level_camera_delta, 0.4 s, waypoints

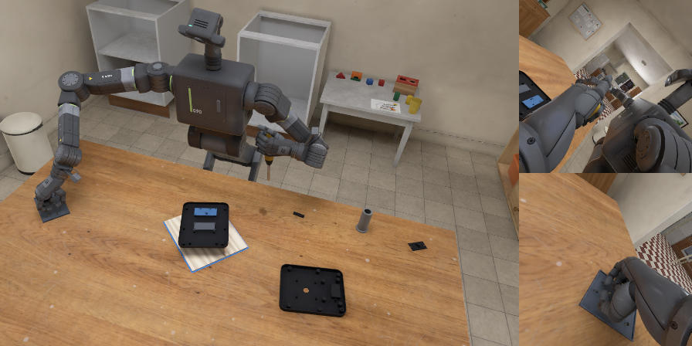R -690 1098 1027, 0 100 0, -76 0 -65, 3, tips 17 34 106, 18 60 108, 7 43 74, -10 40 66, -21 39 59. L 60 794 1182, -61 -8 79, 78 10 62, 0, tips 66 -95 79, 22 -46 81, 5 -42 78, -11 -42 77, -29 -48 75. Base. Camera 1126, 5 65 76, 100 -7 0

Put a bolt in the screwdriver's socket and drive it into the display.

R504511496500500500499t500500500i500500500m500500500r500500499l500500500 L500500500499500500500t499499501i500501496m500499495r500500496l500501498 B500500500
